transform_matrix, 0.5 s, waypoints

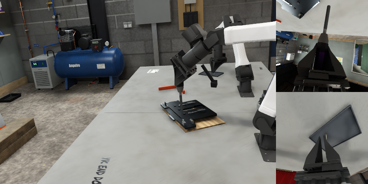R 226 -638 33, 0 2 -100, 53 -85 -2, 10. L 383 166 207, 72 -30 -63, 38 92 0, 30. Camera 276 1222 540, 25 -91 -32, -97 -23 -10
right matrix: 0.845 0.534 -0.004 0.226 0.534 -0.845 0.019 -0.638 0.007 -0.018 -1.000 0.033; gripper: 0.010
left matrix: -0.579 0.383 0.720 0.383 0.238 0.924 -0.300 0.166 -0.780 -0.002 -0.626 0.207; gripper: 0.030

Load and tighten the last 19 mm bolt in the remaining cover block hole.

right matrix: 0.979 0.203 0.000 0.224 0.203 -0.979 0.008 -0.653 0.002 -0.007 -1.000 0.027
left gripper: 0.019
